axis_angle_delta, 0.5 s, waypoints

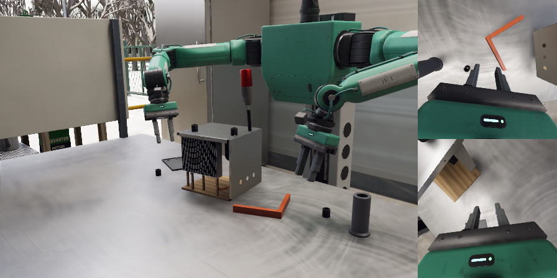R 634 -165 140, 11 34 -93, 92 -39 -4, 36. L 531 325 106, 24 -14 -96, -24 -97 8, 36. Camera 1343 864 438, -64 -73 -24, -75 67 -3

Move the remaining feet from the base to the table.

right position: -0.8 10.2 11.4; rotation: -0.54 0.32 -0.78 25.9
left position: 4.1 -11.0 8.2; rotation: 0.04 0.83 0.55 29.8
